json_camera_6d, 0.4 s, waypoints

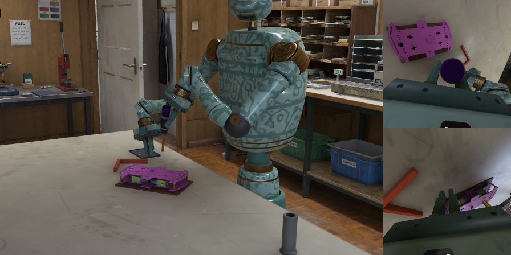R -179 113 1998, 14 95 -27, 90 -24 -37, 9. L -106 -24 1832, -50 84 22, -61 -52 60, 31. Base. Camera 626, 1 -97 -23
{"right": {"position": [-0.179, 0.113, 1.998], "rotation": [0.417, 0.188, 0.890, 0.898, -0.237, -0.371], "gripper": 0.009}, "left": {"position": [-0.106, -0.024, 1.832], "rotation": [-0.617, -0.160, -0.771, -0.610, -0.521, 0.597], "gripper": 0.031}, "base": [0.000, 0.000, 0.000]}

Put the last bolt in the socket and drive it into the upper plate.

{"right": {"position": [-0.189, 0.110, 2.031], "rotation": [-0.065, 0.185, 0.981, 0.990, -0.114, 0.087], "gripper": 0.010}, "left": {"position": [-0.106, -0.024, 1.832], "rotation": [-0.617, -0.160, -0.771, -0.611, -0.521, 0.596], "gripper": 0.000}, "base": [0.000, 0.000, 0.000]}
